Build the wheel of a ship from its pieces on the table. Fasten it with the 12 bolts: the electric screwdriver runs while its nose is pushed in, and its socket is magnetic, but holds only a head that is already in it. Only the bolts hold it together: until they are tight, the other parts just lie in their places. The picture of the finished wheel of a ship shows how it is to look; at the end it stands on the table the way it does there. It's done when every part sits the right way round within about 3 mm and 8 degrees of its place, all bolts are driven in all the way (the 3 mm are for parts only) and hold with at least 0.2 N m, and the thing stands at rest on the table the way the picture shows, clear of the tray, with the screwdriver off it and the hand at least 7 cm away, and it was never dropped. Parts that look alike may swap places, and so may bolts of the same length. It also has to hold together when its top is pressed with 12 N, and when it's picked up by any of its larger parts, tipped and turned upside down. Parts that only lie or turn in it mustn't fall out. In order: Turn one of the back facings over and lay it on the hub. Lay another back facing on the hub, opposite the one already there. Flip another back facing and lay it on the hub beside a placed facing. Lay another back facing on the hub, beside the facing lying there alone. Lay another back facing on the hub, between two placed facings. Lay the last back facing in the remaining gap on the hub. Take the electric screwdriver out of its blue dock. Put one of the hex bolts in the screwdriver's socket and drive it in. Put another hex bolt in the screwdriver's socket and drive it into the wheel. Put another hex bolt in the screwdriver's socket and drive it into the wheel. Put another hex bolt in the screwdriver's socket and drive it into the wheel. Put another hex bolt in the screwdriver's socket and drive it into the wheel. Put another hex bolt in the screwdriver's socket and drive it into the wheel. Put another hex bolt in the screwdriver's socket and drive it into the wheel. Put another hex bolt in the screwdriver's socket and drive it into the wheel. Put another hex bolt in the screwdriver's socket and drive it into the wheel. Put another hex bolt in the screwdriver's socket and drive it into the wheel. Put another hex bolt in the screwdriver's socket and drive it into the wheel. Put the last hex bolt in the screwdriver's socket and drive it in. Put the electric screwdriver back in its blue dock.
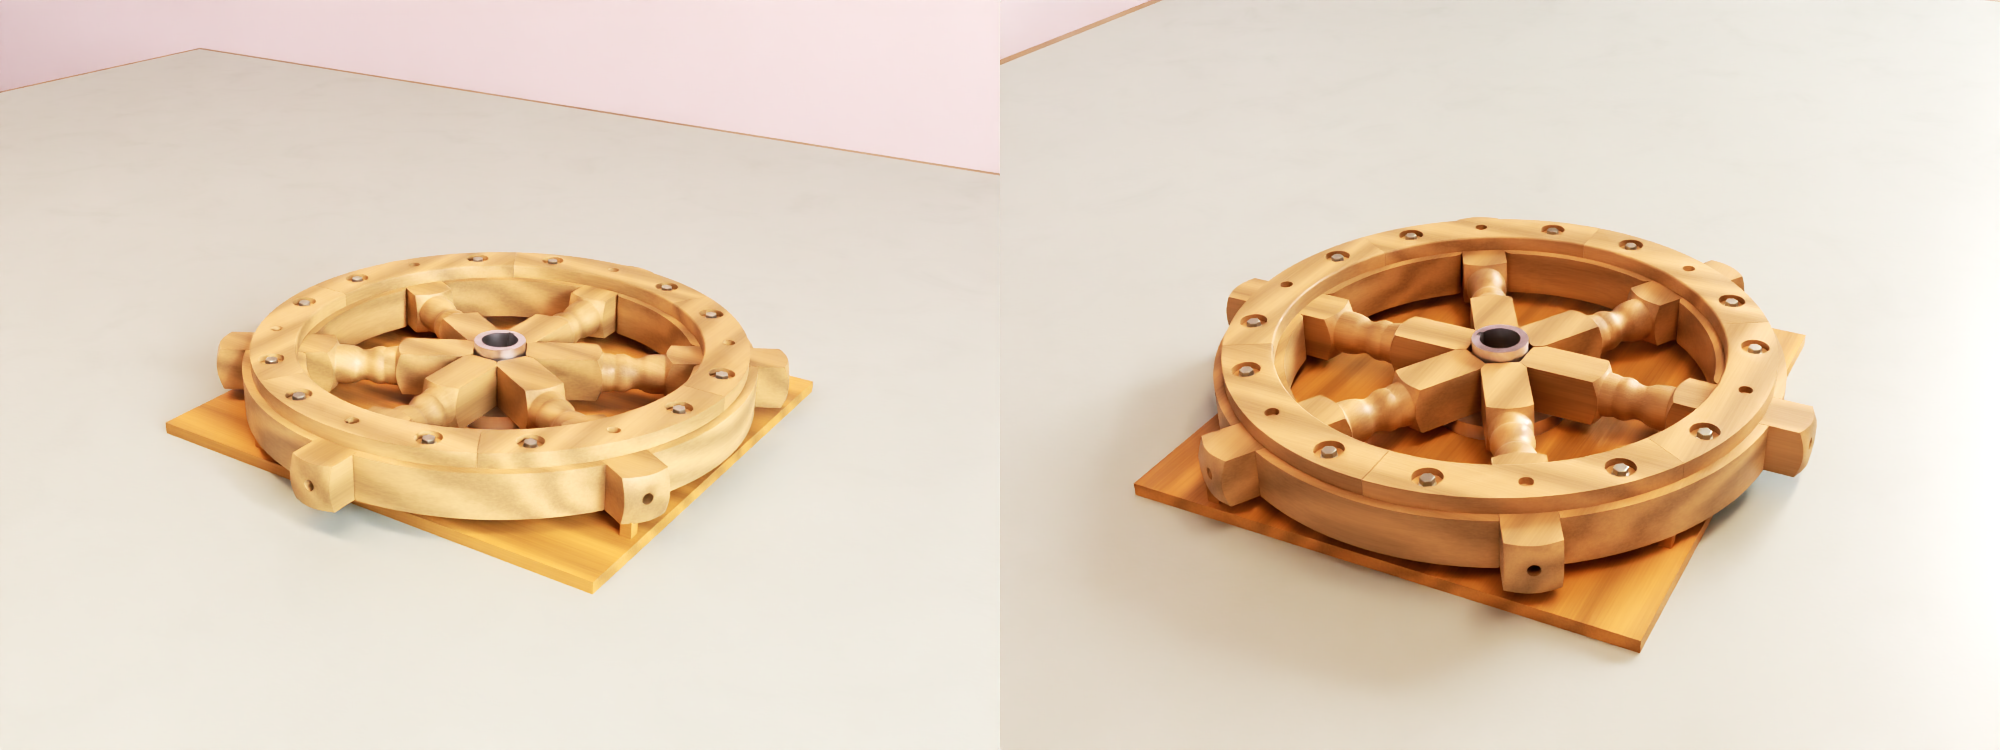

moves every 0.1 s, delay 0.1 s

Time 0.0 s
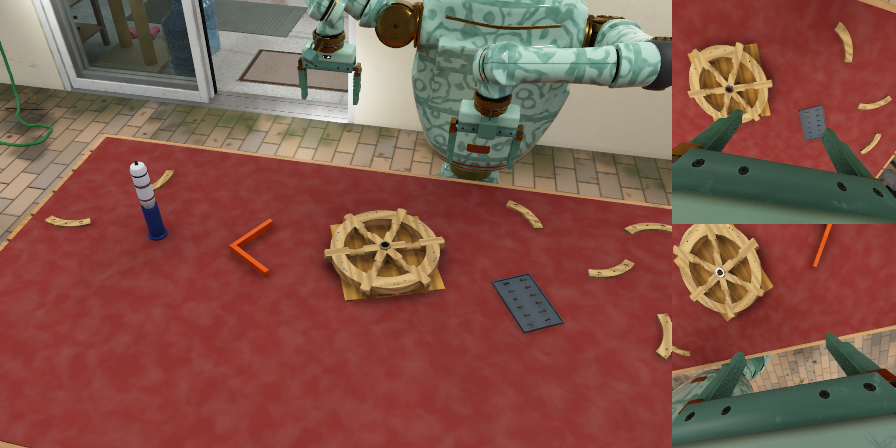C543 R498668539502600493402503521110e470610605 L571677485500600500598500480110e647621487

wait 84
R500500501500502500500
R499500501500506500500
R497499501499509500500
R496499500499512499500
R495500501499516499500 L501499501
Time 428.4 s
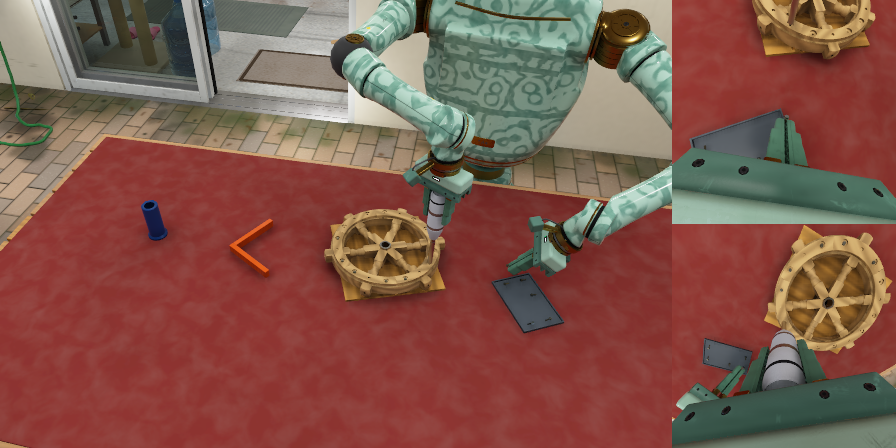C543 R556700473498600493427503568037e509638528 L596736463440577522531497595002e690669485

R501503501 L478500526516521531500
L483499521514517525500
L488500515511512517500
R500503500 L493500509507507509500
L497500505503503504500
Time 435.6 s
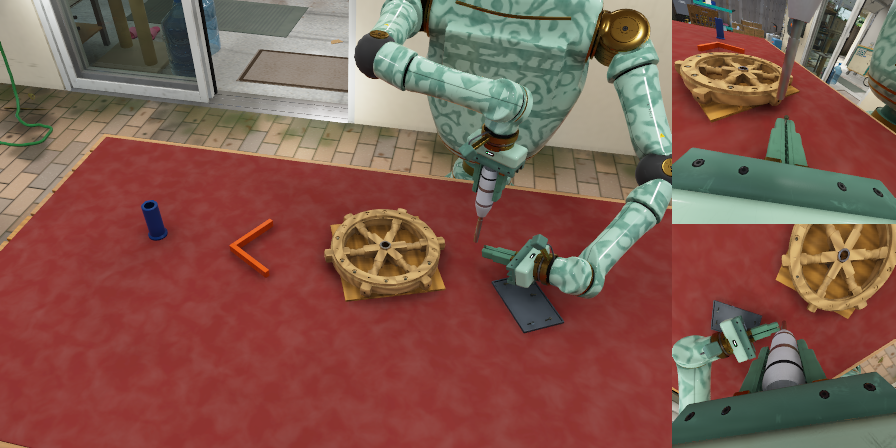C543 R583691481498600493426503567037e521634523 L583735476427527562565499576002e672685489

R507497503500501500500
hold
hold
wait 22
R501499500
R502500499
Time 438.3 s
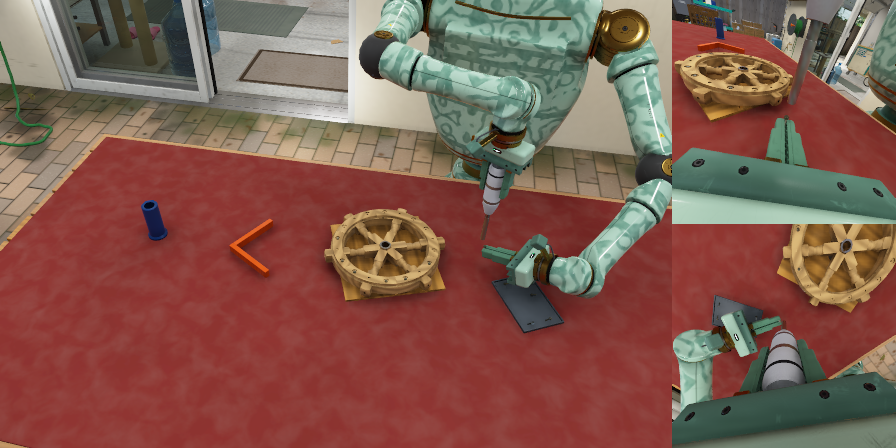C543 R586690482498600493426503568037e524633522 L583735476427527562565499576002e672685489

R503501498
R504503497
R504504497
R503504497
R502503498
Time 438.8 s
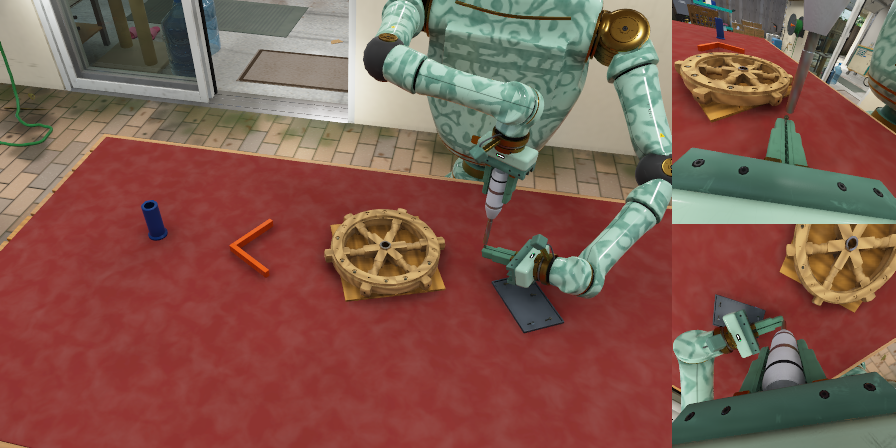C543 R587692481498600493427503568037e526634521 L583735476427527562565499576002e672685489

R501502500
R500502501
R500501501
R500500501500505500500
R499500500500515500500
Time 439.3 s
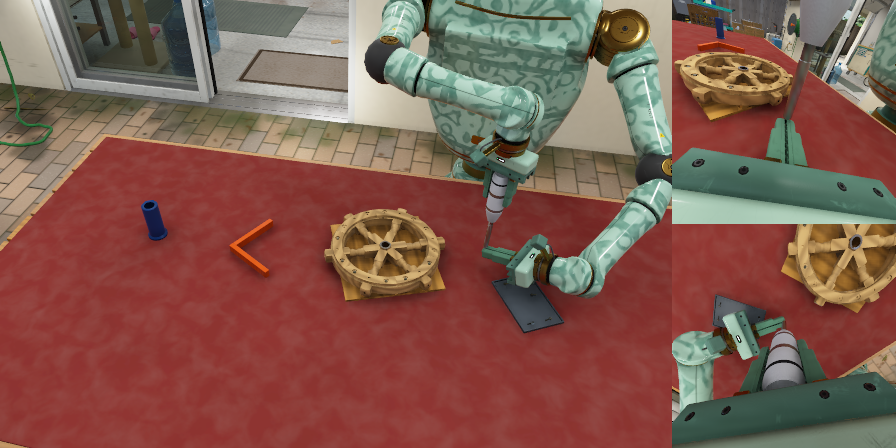C543 R588694480498600493427503568037e527636521 L583736476427527562565499576002e672685489

R499500500499522500500
R500500500499525500500
R501499501500526500500
R501499502500526500500e500509499
R500500502500526500500
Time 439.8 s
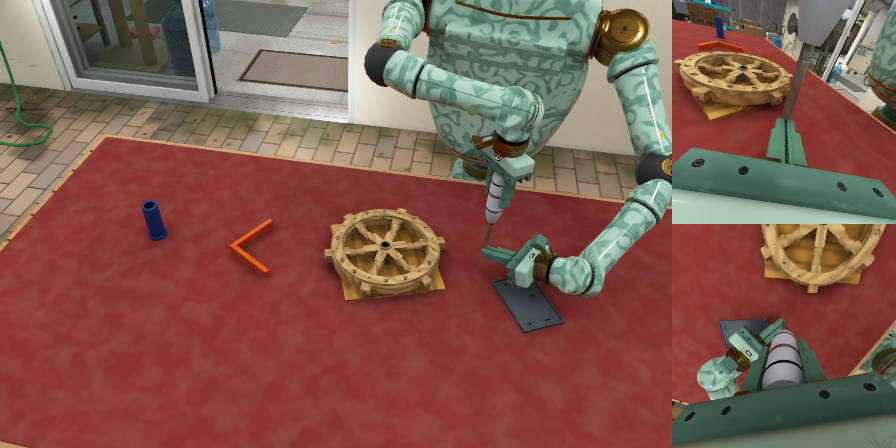C543 R588694479495600494461504592037e526637521 L583736476427528562565499576002e672685489

R499500501500526500500
R499499500500526500500
R501499500500526500500
R502499500500526500500
R502499501499525500500
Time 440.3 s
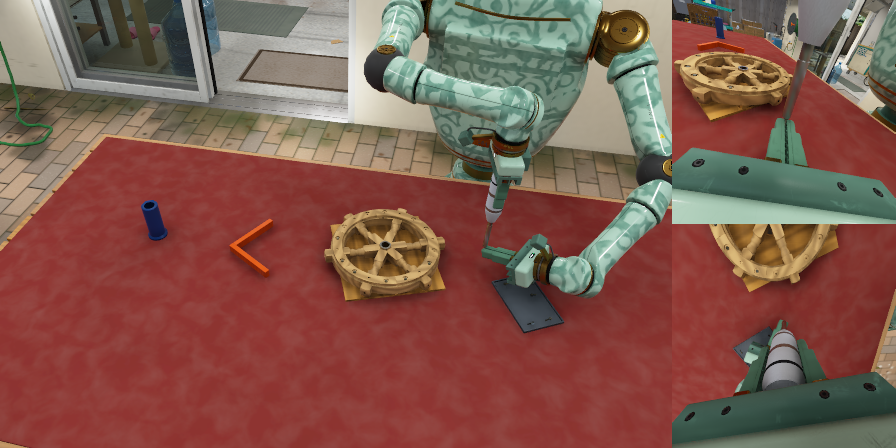C543 R588694478493600497509503600037e526641521 L583736476427528562565499576002e673686489

R500499502499515500500
R499499501500495500500
R499499500500479500500
R500500500500473500500
R500500500500473500500
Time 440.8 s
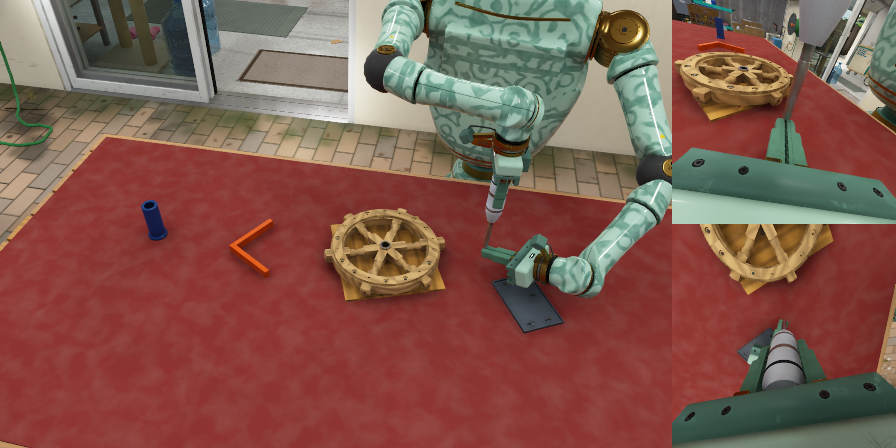C543 R588694478494600497507504600037e526641521 L583736476427528562565499576002e673686489

R500499501500473500500
R500499501499472500500e500498500
R500500501499471500500
R500500501500472500500
R500500500500473500500
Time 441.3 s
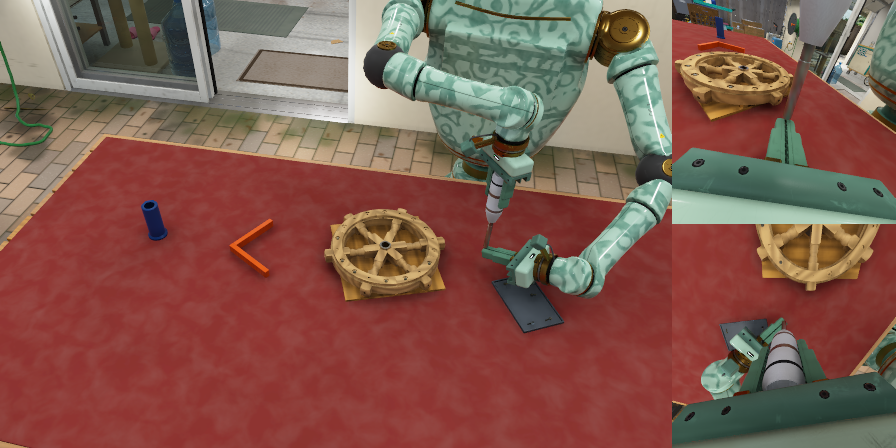C543 R588694479496600494457504590037e526639521 L583736476427528562565499576002e673685489

R500500500500474500500
R500500501499473501500
R500500501499479500500
R500500501500493500500
R500500501500503500500
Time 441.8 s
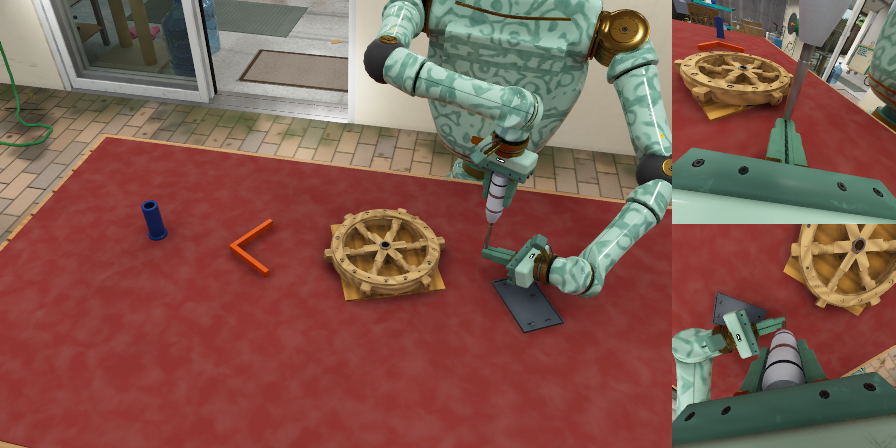C543 R587694480499600492423504564037e526636521 L583736476427528562565499576002e673685489

R501500501500504501500
hold
R501499501
R500498501
hold
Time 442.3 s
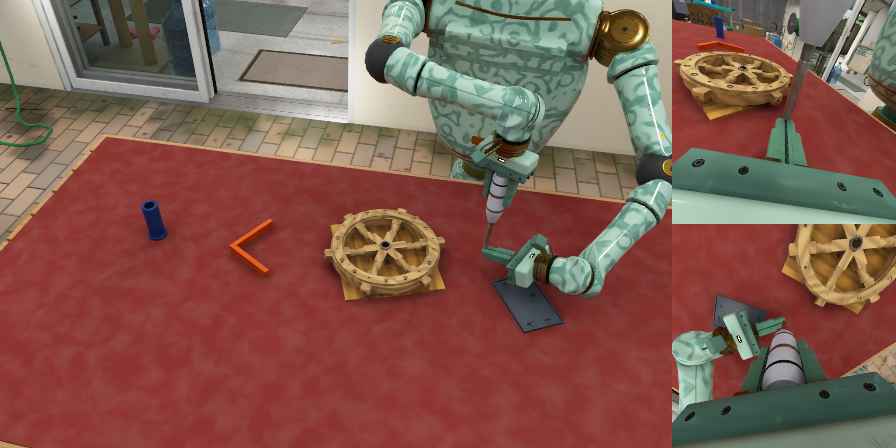C543 R588694480498600492426503567037e527635521 L583736476427528562565499576002e673685489

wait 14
R500498501
R500497501
hold
hold
hold
R500497500
hold
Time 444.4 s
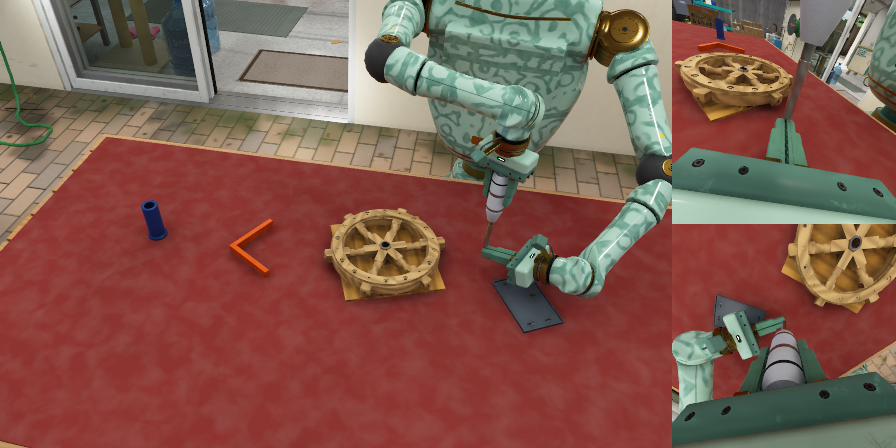C543 R588694480498600493426503567037e527635521 L583735476427527562565499576002e673685489

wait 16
R500498502
hold
hold
R501499501
R501500501
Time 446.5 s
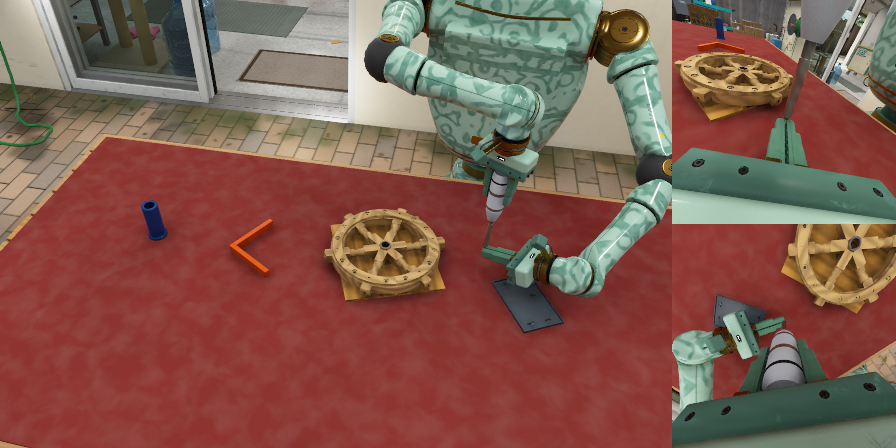C543 R588693480498600493426504567037e526635521 L583735476427527562565499576002e673685489

R500500501
R500500501500507500500
R501499501500517500500
R501499500500524500500e500508499
R500499499500526500500
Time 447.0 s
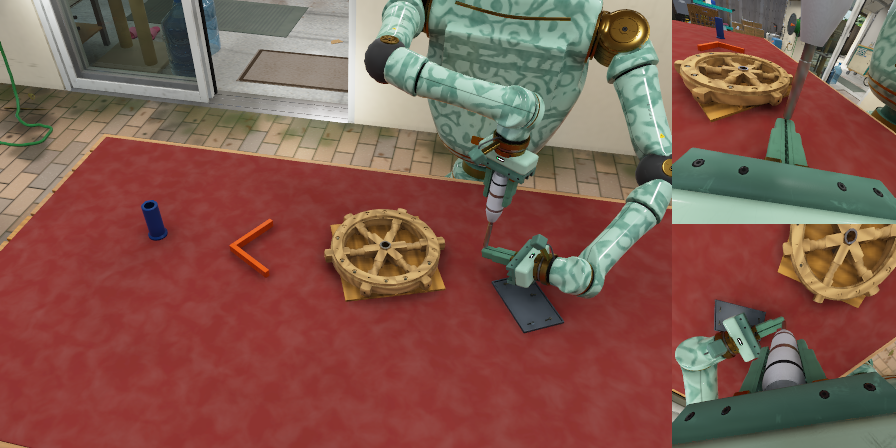C543 R588694480497600493434503575037e527636521 L583735476427527562565499576002e673685489

R499499499500526499500
R499498501499526500500
R499499503500526500500
R501499502500525500500
R501499501500525500500
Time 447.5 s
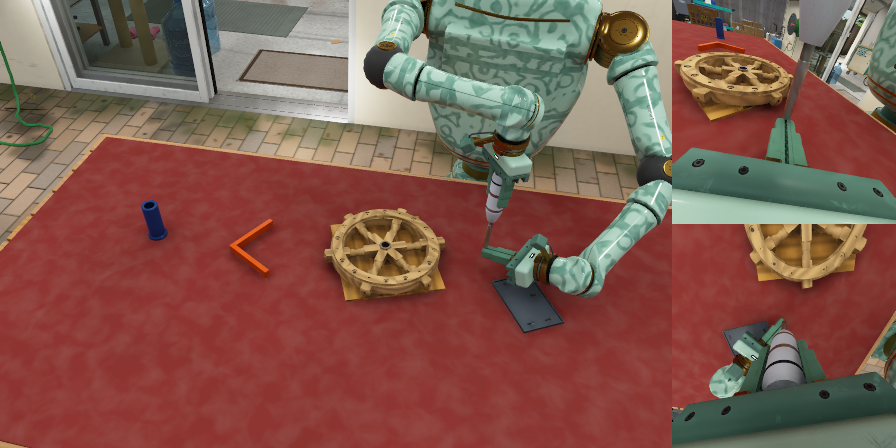C543 R588694479495600495477504597037e526639521 L583735476427527562565499576002e673686488

R502499500500526500500
R500499499500526499500
R499499499499525499500
R499499500499512499500
R500499502499491500500e499502501
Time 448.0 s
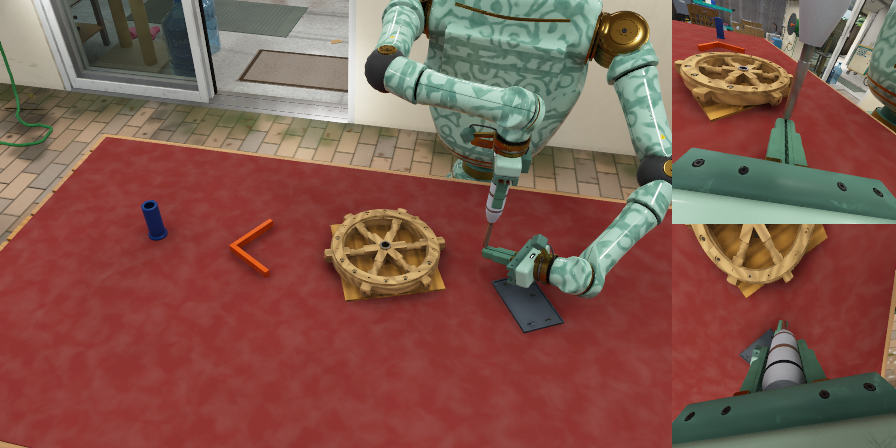C543 R588694477493600499524503597037e526641521 L583735476427528562565499576002e673686488

R501499502499476500500
R502499501500473500500
R501500500500473500500
R501499500499472500500
R500499500499472499500
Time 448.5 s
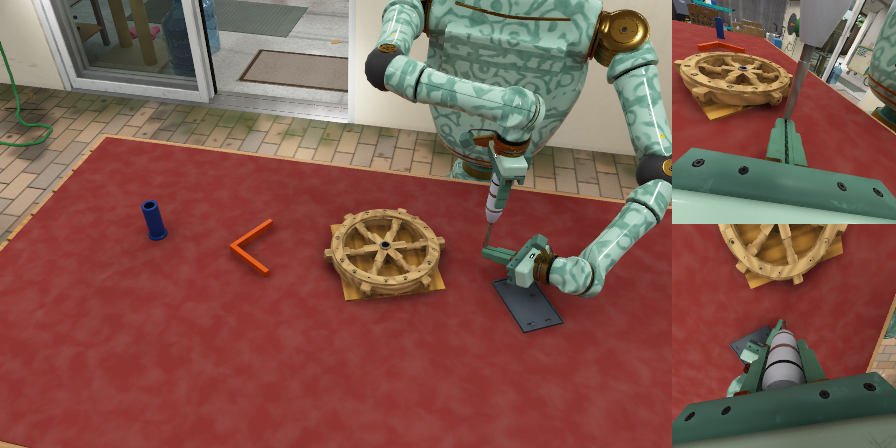C543 R588694479493600496490503599037e527640521 L583736476427528562565499576002e673686489

R499498500500472499500
R500499500500473499500
R501498501500473500500
R501498501499473500500
R501498501499473499500e499499500
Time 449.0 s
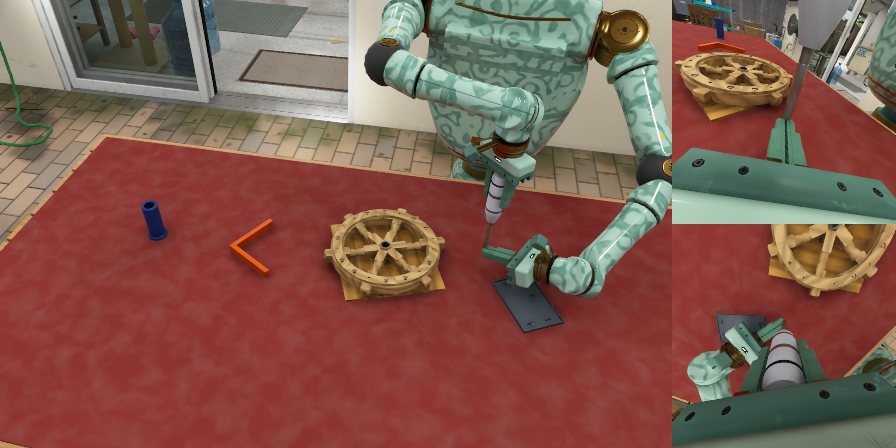C543 R588695480496600494443503582037e527636521 L583735476427527562565499576001e673686489

R500498501500482499500
R501498501500496500500
R501499501500504500500
hold
R500498500500501499500
